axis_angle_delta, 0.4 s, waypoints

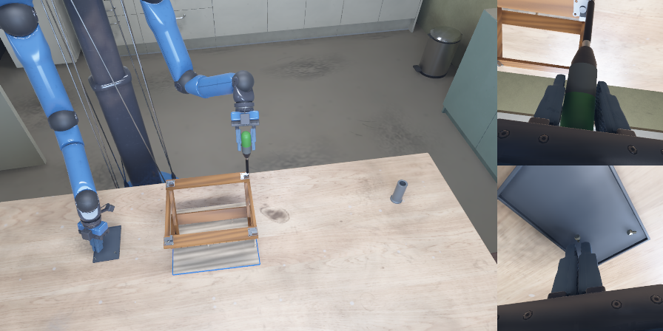R 489 -282 787, 18 -19 -97, 72 69 0, 6. L 571 315 1100, 59 -27 -76, 43 91 0, 38. Base. Camera 1428 -93 2051, -60 29 -74, 46 89 -3

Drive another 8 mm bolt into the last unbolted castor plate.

right position: 0.0 0.0 0.0; gripper: 0.8
left position: 0.0 0.0 0.0; rotation: -0.21 0.97 0.08 0.3; gripper: 2.9
base: 0.0 0.0 0.0
